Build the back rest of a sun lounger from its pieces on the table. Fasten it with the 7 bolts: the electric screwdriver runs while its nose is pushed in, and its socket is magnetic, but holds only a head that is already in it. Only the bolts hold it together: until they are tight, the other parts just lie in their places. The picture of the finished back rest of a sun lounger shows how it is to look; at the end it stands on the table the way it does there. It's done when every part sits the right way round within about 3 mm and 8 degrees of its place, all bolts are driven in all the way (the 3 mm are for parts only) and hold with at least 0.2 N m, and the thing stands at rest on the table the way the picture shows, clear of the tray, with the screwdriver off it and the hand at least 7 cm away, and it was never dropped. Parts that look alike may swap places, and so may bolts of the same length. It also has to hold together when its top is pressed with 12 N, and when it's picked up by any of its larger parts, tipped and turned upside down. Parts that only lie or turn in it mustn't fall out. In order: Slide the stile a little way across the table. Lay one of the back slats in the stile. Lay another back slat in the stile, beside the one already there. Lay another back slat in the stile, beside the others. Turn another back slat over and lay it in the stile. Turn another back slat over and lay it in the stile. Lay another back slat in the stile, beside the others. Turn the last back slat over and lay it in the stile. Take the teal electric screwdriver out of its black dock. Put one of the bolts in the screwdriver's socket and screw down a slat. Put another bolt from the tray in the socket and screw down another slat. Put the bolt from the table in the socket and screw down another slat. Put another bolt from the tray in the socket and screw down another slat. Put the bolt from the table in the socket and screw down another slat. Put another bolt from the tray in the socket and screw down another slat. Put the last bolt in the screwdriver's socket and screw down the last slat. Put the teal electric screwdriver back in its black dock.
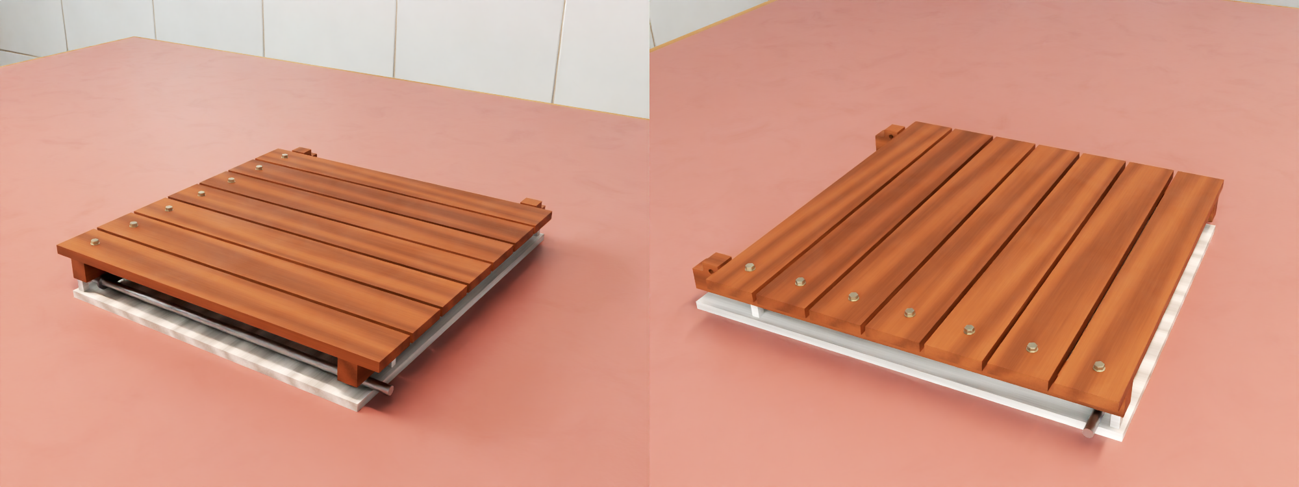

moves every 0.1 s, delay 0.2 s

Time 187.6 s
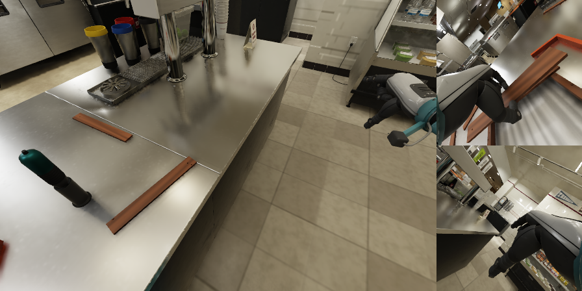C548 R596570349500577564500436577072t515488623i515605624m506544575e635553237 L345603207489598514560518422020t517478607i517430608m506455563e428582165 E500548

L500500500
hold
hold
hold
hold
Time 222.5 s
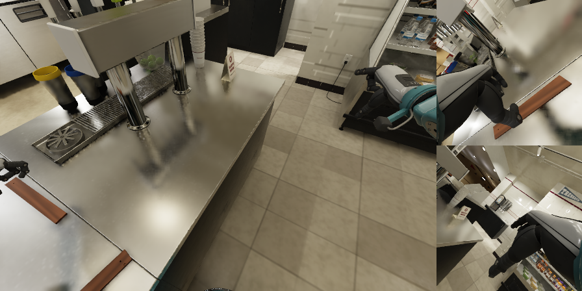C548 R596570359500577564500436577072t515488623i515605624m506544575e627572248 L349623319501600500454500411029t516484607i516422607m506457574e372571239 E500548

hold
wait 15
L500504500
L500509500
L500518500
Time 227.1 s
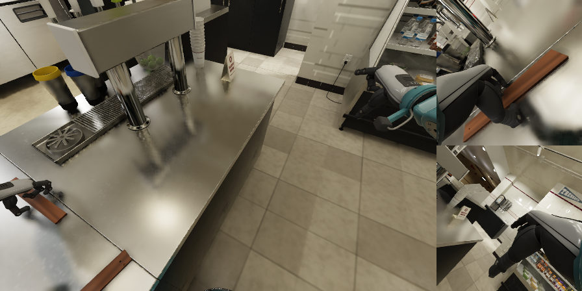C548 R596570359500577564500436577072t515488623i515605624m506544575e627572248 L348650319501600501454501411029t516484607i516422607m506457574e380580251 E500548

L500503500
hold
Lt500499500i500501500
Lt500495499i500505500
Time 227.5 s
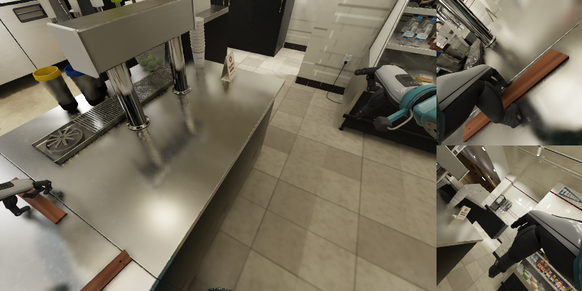C548 R595570359500577564500436577072t515488623i515605624m506544575e626572248 L348650319501600501454501411029t516484607i516422607m506457574e380580251 E500548

hold
L501502500t500495500i500505500
Li500505500
hold
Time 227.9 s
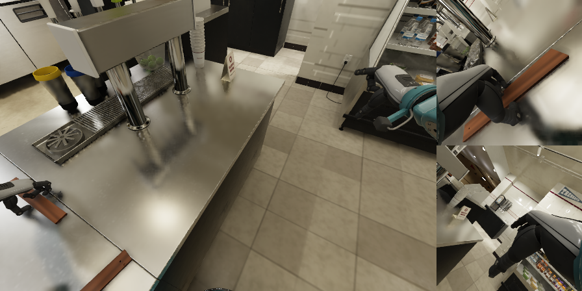C548 R596570359500577564500436577072t515488623i515605624m506544575e627573248 L348650319501600501454501411023t516480606i516426607m506457574e381580252 E500548

L500502500t501499500i500499500
L500503500i500502499
Lt500495499i501506498m500500497
Lt500492498i501510497
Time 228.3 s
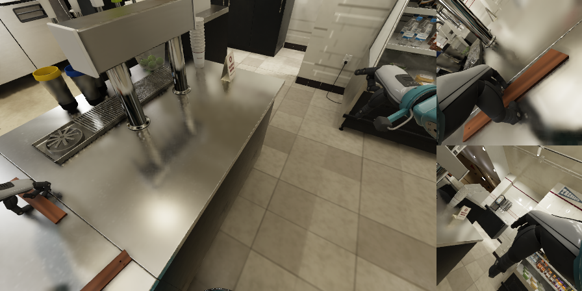C548 R595570359500577564500436577072t515488623i515605624m506544575e627572248 L348650319501600501454501411021t517479606i517428607m506457574e380580252 E500548

Lm500500497
Lt501490498i502510497m500500497
Lm500500497
Lm500500497
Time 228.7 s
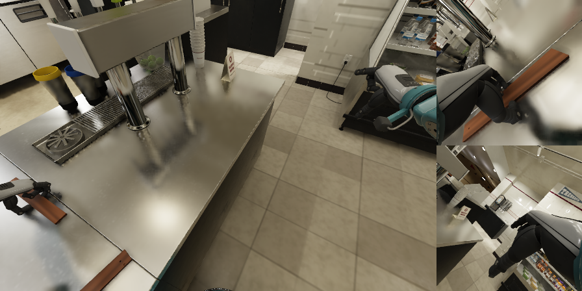C548 R596570359500577564500436577072t515488623i515605624m506544575e627573248 L348650319501600501454501411020t517478606i517430607m506457571e381580252 E500548

Li501510497m500500497
Lm500500497
Lm500500497e507508503
L501503500
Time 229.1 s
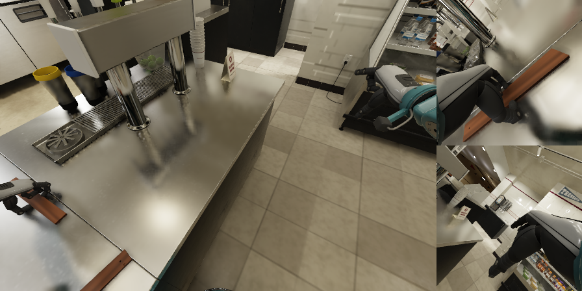C548 R595570359500577564500436577072t515488623i515605624m506544575e627573248 L348650319500600501454501411020t517478606i517430607m506457566e380580252 E500548

Lm500499498
hold
Lm500499499
hold
hold
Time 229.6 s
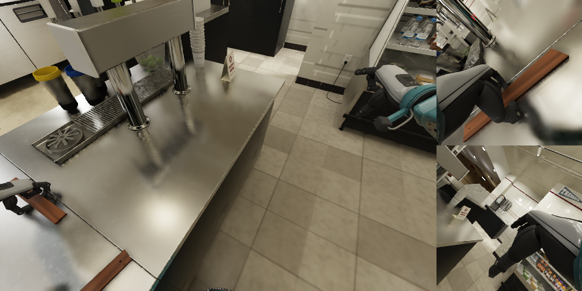C548 R595570359500577564500436577072t515488623i515605624m506544575e627572248 L348650319501600501454501411020t517478606i517430607m506455563e382582252 E500548

hold
Lt500491497
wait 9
L501502500
L501500500
L501496500
L501490500
L500481502
L499475505
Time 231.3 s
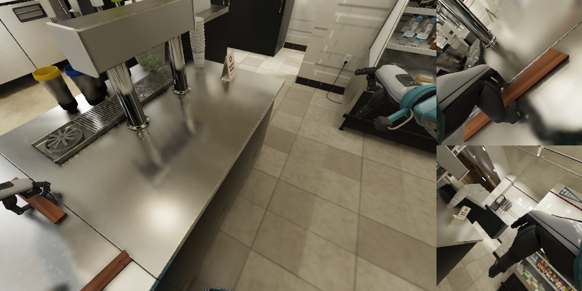C548 R596570359500577564500436577072t515488623i515605624m506544575e627572248 L348649319501600501454501411020t517478606i517430608m506455563e382582251 E500548

L499472511
L500470518
L500468526
L499466530
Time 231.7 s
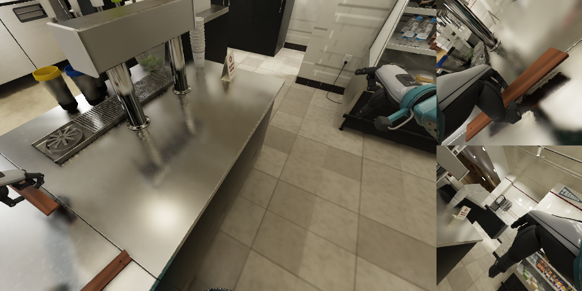C548 R596570359500577564500436577072t515488623i515605624m506544575e627572248 L348639322501600501454501411020t517478607i517430608m506455563e380580249 E500548

L500463531
L501461529
L501458522
L501456515
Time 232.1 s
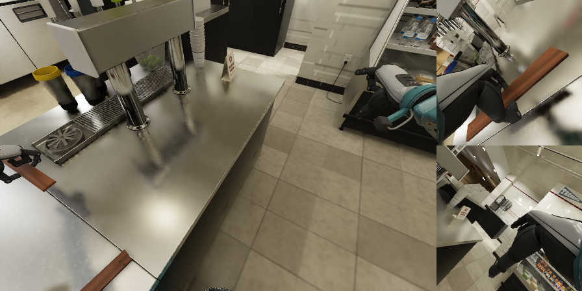C548 R596570359501577564500436577072t515488623i515605624m506544575e627572248 L348624335501600501454501411020t517478606i517430608m506455563e380573260 E500548

L500454506
L500453498
L500456489
L500461482
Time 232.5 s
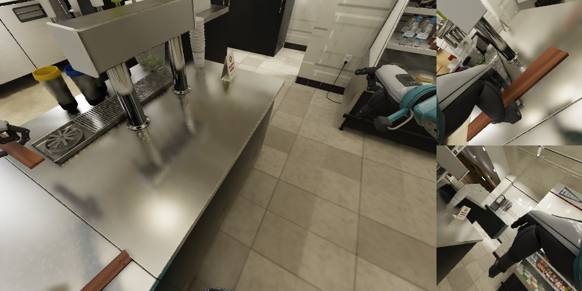C548 R596570359500577564500436577072t515488623i515605624m506544575e627572248 L348605340501600501454501411020t517478606i517430608m506455563e379564266 E500548

L500465475
L500466470t500491497
L500470469
L500475471
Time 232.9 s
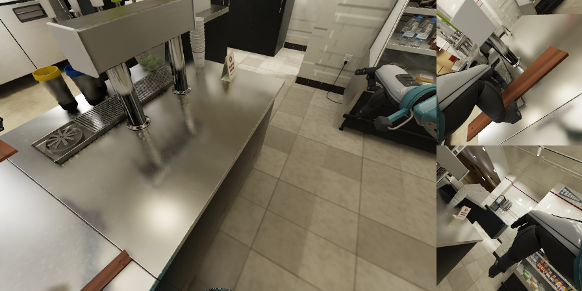C548 R596570359500577564500436577072t515488623i515605624m506544575e627572248 L348588331500600501454501411020t517478606i517430608m506455563e374562258 E500548

L499482478
L499488485
L500494493
hold
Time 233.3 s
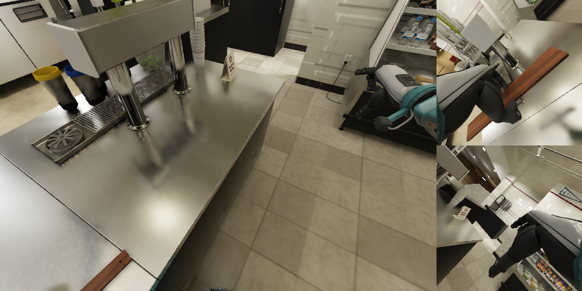C548 R596570359500577564500436577072t515488623i515605624m506544575e627572248 L348578321500600501454501411020t516478607i517430608m506455563e370560248 E500548

hold
L500500500
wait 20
B500500503
B499501512
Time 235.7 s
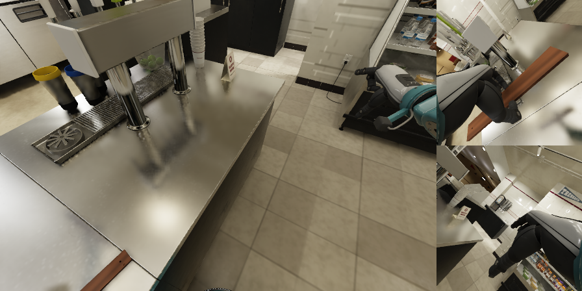C548 R596570359500577564500436577072t515488623i515605624m506544575e627572248 L348577319501600501454501411020t516478607i517430608m506455563e370560247 E500548

B497503526
B495505540
B494506551
B493507560
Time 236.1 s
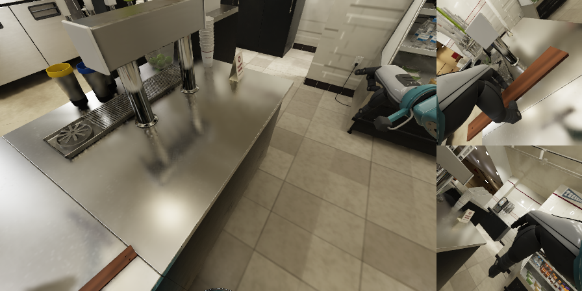C548 R595570359500577564500436577072t515488623i515605624m506544575e627572246 L348577319501600501454501411020t516478607i517430608m506455563e370560249 E500548

B492507567
B492507570
B492508571
B492508568
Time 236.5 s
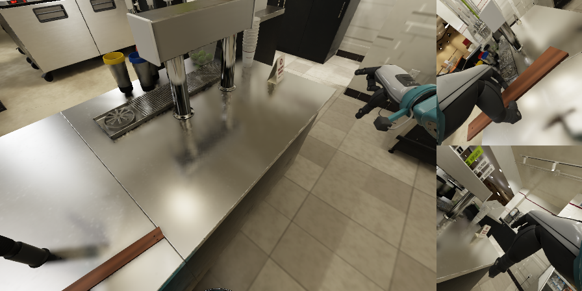C548 R596570359500577564500436577072t515488623i515605624m506544575e628572244 L348577319501600501454501411020t516478607i517430608m506455563e371560251 E500548

B492507562
B494505554
B495504544
L501500500499500501500 B497503531
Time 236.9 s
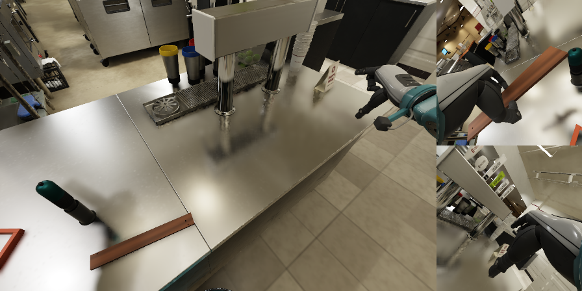C548 R596570359501577564500436577072t515488623i515605624m506544575e628572245 L348578319501600501454501411020t516478607i517430608m506455563e371560250 E500548

B498502517
B499501508
B500502511
B499504525
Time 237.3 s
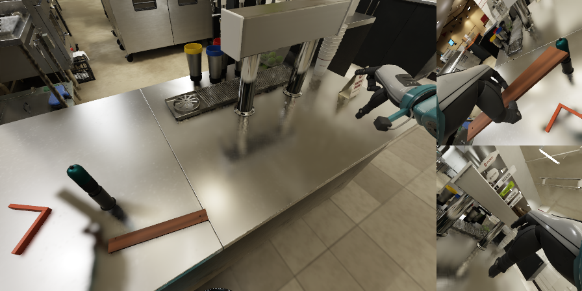C548 R596570359501577564500436577072t515488623i515605624m506544575e627572248 L348578319500600500454501411020t516478607i517430608m506455563e370560247 E500548

B498507540
B498508551
B497509560
B497510567
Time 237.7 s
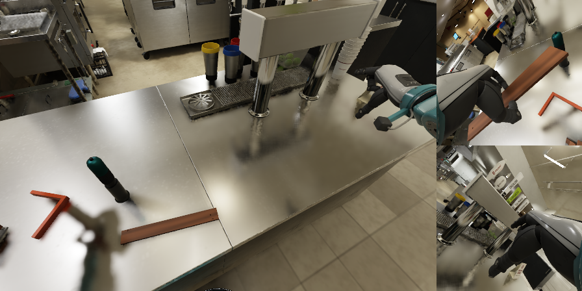C548 R596570359500577564500436577072t515488623i515605624m506544575e628572245 L348577319500600500454500411020t516478607i517430608m506455563e371560250 E500548

L500499500 B497511571
B496511571
B496511568
B497510563
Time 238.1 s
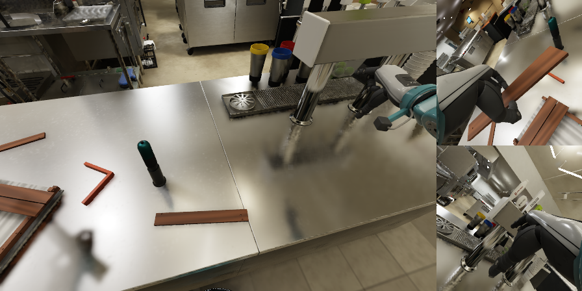C548 R596570359501577564500436577072t515488623i515605624m506544575e628572244 L348577319500600500454500411020t516478607i517430608m506455563e372560251 E500548

B498508555
B498507545
B499505532
B499503518
